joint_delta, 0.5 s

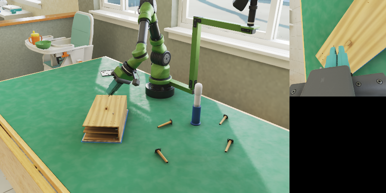R joints -7 18 30 111 -77 68 138, 421 114 170, 48 -40 -78, -88 -16 -45, 6. Camera 1105 1139 717, -59 -68 -42, -76 66 0

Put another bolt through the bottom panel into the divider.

R651581542343761473485494
